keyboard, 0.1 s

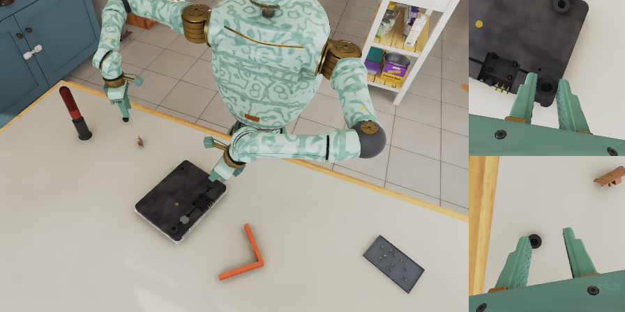R -361 834 879, 9 99 -4, 9 -5 -99, 38. L -24 811 583, -42 89 18, 46 3 89, 24. Base. Camera 1671, 3 78 63, 100 -4 0

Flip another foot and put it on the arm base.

R> a6 f8 w6 j1 L> d1 f4 s1 k4 e6 l3 x3
